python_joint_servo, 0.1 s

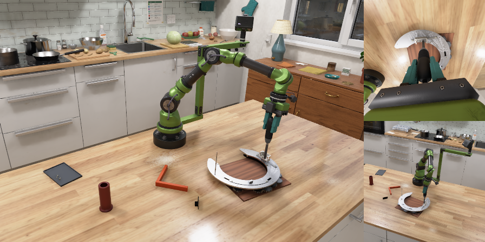R joints -42 35 -23 70 -24 97 83, 441 203 200, -1 -15 -99, 100 -2 -1, 31. Camera 1101 -796 747, -71 56 -42, 61 79 3
arm.servo_j([-0.738, 0.606, -0.408, 1.227, -0.417, 1.695, 1.444])
arm.gripper.move(0.031)

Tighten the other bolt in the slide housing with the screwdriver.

arm.servo_j([-0.739, 0.607, -0.407, 1.243, -0.407, 1.671, 1.456])
arm.gripper.move(0.000)
